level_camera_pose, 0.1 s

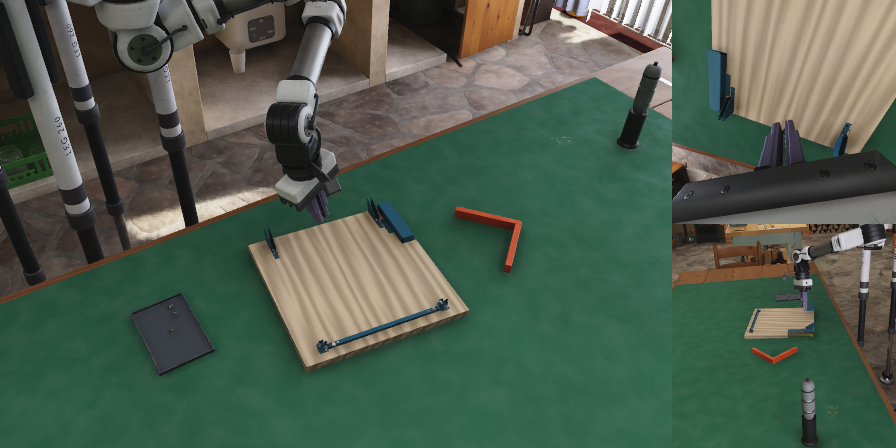R -29 812 927, 21 97 13, -62 23 -75, 6. Base. Camera 896, 0 67 74, 100 0 0
R493703482521597513438523425006 B500500500

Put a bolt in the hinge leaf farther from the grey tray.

R504703487509598515423516439007
